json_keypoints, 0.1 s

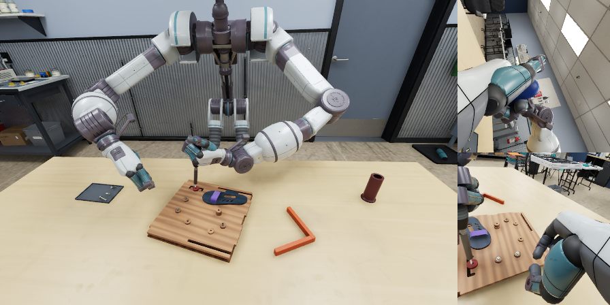R 731 -189 115, -15 32 -93, 82 57 6, 2, tips 24 42 134, 27 75 135, 9 55 92. L 635 -95 244, -21 -82 53, -97 25 0, 0, tips 86 -117 98, 31 -42 89, 7 -41 73. Base. Camera 1233 127 550, -85 -9 -52, -8 100 -3
{"right": {"points": [749.2, -228.1, 226.7, 721.8, -195.6, 113.9, 739.9, -183.1, 115.3], "thumb": [24.0, 42.1, 133.6], "index": [26.6, 74.5, 135.2], "middle": [8.8, 54.6, 92.3]}, "left": {"points": [660.2, 3.9, 180.7, 624.9, -92.4, 243.8, 644.2, -97.4, 243.8], "thumb": [86.0, -116.8, 97.7], "index": [30.9, -42.2, 88.5], "middle": [7.3, -41.4, 72.9]}, "base": [0.0, 0.0, 0.000]}

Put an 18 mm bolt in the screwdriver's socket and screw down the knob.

{"right": {"points": [741.5, -216.6, 217.3, 720.6, -199.8, 99.8, 738.0, -186.0, 100.8], "thumb": [24.2, 41.9, 132.7], "index": [27.0, 74.8, 135.2], "middle": [8.8, 54.7, 92.5]}, "left": {"points": [660.1, 3.9, 181.7, 624.8, -92.7, 244.3, 644.1, -97.7, 244.3], "thumb": [83.8, -118.2, 98.2], "index": [30.9, -43.0, 82.2], "middle": [7.7, -45.5, 69.9]}, "base": [-0.1, -0.1, 0.000]}
